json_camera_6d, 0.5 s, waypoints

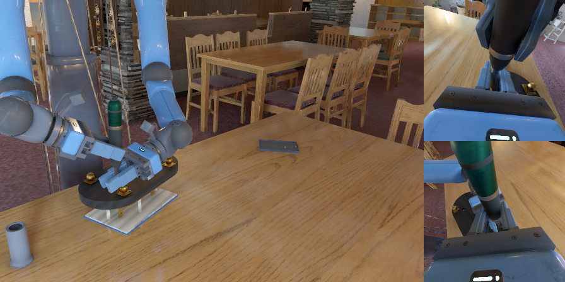R -217 21 866, 75 31 59, 46 39 -80, 30. L -237 97 883, -67 51 -54, -73 -32 61, 19. Base. Camera 573, 3 -92 -38
{"right": {"position": [-0.217, 0.021, 0.866], "rotation": [0.475, -0.868, -0.146, 0.463, 0.387, -0.797], "gripper": 0.030}, "left": {"position": [-0.237, 0.097, 0.883], "rotation": [-0.136, -0.800, -0.585, -0.730, -0.318, 0.605], "gripper": 0.019}, "base": [0.000, 0.000, 0.000]}

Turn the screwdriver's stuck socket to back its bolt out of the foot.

{"right": {"position": [-0.217, 0.020, 0.866], "rotation": [0.475, -0.868, -0.144, 0.463, 0.386, -0.798], "gripper": 0.000}, "left": {"position": [-0.242, 0.094, 0.889], "rotation": [-0.212, -0.836, -0.507, -0.426, -0.388, 0.817], "gripper": 0.019}, "base": [0.000, 0.000, 0.000]}
